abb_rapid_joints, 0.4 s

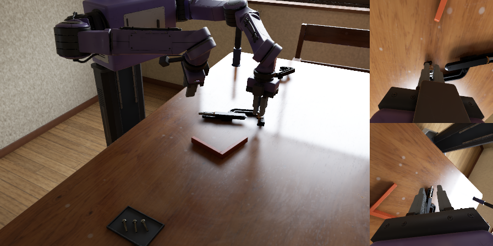R joints 103 35 79 85 -12 -115 26, 474 -108 161, -43 26 -86, -75 43 50, 30. L joints 96 11 72 53 -45 -96 -10, 630 79 61, 0 0 -100, -98 -19 0, 13. Torso joints 644. Camera 1121 -758 600, -61 59 -53, 70 71 -1
T_ROB_R: MoveAbsJ [102.7,35.3,79.1,84.6,-11.9,-114.8,26.4], vmax, fine, tool0;
T_ROB_R: g_MoveTo 29.6;
T_ROB_L: MoveAbsJ [95.9,10.7,71.7,53.1,-45.4,-95.7,-9.9], vmax, fine, tool0;
T_ROB_L: g_MoveTo 12.6;
Set_torso [644.2];

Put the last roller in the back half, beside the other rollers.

T_ROB_L: MoveAbsJ [95.7,10.7,71.4,53.2,-45.7,-95.2,-10.1], vmax, fine, tool0;
T_ROB_L: g_MoveTo 0.0;
